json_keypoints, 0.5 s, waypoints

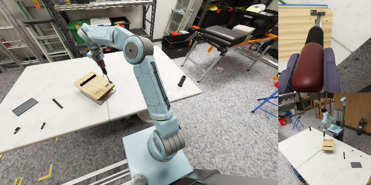R 617 206 287, 0 -10 -100, -64 -76 7, 34. Base. Camera 11 159 673, 59 -21 -78, -34 -94 0
{"arm": {"points": [616.5, 218.0, 406.9, 633.8, 226.9, 285.5, 599.3, 185.8, 289.4]}, "base": [0.0, 0.0, 0.000]}

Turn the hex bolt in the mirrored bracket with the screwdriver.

{"arm": {"points": [616.4, 216.5, 404.0, 638.2, 233.5, 282.3, 594.2, 180.8, 286.5]}}
